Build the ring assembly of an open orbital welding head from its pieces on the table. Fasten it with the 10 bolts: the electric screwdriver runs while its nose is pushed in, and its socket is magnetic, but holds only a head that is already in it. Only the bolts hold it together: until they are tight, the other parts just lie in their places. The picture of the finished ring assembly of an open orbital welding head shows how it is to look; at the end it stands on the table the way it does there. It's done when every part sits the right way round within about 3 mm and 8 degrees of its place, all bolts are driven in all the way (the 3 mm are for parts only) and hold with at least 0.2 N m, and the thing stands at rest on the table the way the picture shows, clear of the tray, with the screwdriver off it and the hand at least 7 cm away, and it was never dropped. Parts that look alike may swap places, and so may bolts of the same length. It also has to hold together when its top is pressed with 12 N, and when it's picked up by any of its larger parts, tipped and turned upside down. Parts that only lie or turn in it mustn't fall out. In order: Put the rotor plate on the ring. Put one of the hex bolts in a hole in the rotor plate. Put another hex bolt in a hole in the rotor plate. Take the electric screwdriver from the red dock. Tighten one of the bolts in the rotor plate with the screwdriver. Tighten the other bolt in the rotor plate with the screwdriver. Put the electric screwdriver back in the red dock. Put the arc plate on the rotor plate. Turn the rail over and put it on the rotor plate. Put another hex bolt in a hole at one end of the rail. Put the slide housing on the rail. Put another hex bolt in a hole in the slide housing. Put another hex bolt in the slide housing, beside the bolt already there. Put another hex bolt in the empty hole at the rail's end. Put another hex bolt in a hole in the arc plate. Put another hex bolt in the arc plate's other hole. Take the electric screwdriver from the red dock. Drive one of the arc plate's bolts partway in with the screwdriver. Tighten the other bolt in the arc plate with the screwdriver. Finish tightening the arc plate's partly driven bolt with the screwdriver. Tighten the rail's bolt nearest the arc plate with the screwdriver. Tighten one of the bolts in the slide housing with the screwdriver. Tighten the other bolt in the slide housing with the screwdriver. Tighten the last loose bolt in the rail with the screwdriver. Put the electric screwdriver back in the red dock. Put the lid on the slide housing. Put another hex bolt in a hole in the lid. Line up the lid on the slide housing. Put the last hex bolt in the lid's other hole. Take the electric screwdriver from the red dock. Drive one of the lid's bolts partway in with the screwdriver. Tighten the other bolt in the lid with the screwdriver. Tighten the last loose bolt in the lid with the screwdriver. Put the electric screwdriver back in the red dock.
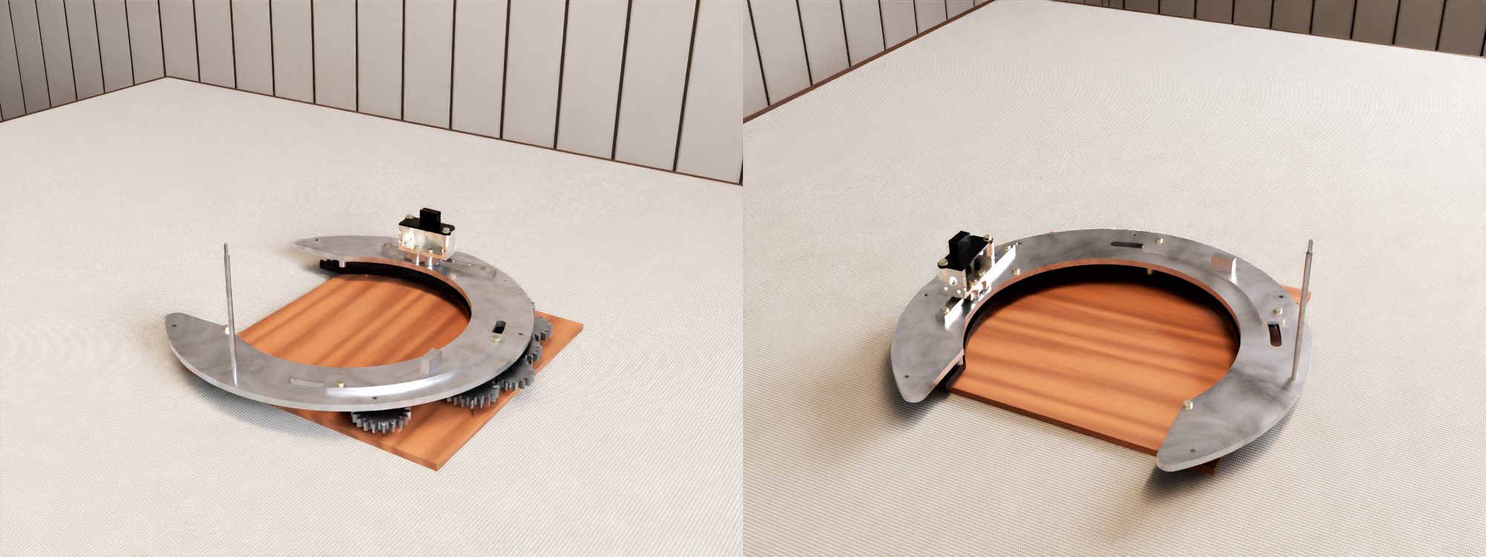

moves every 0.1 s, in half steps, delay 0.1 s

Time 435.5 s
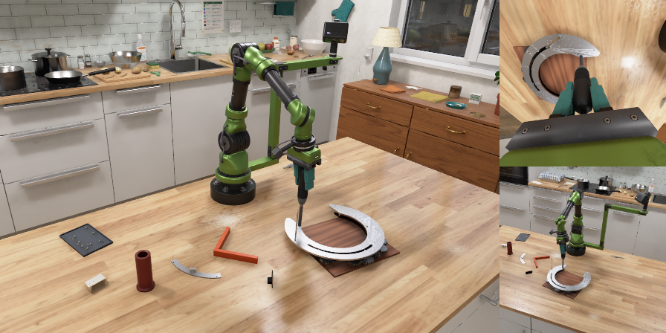C525 R544640525512599510439499579030e496554579

hold
hold
hold
hold
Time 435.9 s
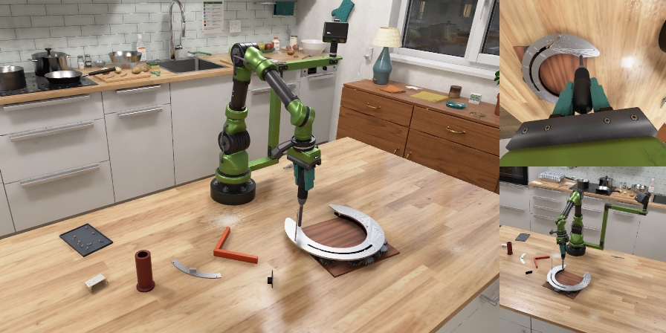C525 R544641525512599510439499579030e496554579

hold
R498512500
hold
R500514500
